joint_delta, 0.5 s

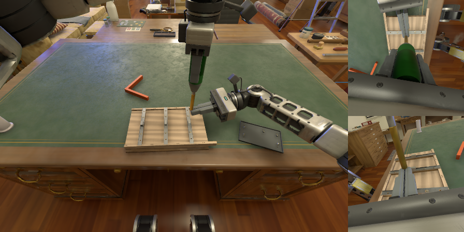R joints 45 40 -59 77 -39 69 -95, 444 -69 103, -17 97 -16, 98 18 0, 1. L joints 103 2 -87 73 -78 97 -29, 442 -56 252, 0 0 -100, -98 21 0, 37. Torso joints 357. Base. Head 0 50. Camera 117 0 465, 64 0 -77, 0 -100 0

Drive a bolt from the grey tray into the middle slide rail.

R501504503495503509498515 L501500501500500501500463 E500500
